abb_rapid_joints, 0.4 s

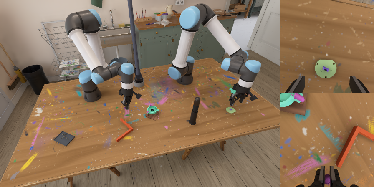R joints 28 -2 132 134 101 -28, 372 -154 106, 14 -13 -98, 81 -56 19, 8. L joints -34 9 119 129 89 -23, 533 567 102, 1 -1 -100, 18 -98 1, 76. Camera 1172 -193 853, -77 13 -63, 21 98 -6
T_ROB_R: MoveAbsJ [28.0,-1.9,132.2,134.0,100.8,-27.7], vmax, fine, tool0;
T_ROB_R: g_MoveTo 8.4;
T_ROB_L: MoveAbsJ [-33.6,8.9,119.3,128.9,89.0,-23.4], vmax, fine, tool0;
T_ROB_L: g_MoveTo 76.4;

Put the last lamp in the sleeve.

T_ROB_R: MoveAbsJ [38.1,9.8,120.4,133.3,102.4,-18.9], vmax, fine, tool0;
T_ROB_R: g_MoveTo 5.8;
T_ROB_L: MoveAbsJ [-33.6,8.9,119.3,128.8,89.0,-23.5], vmax, fine, tool0;
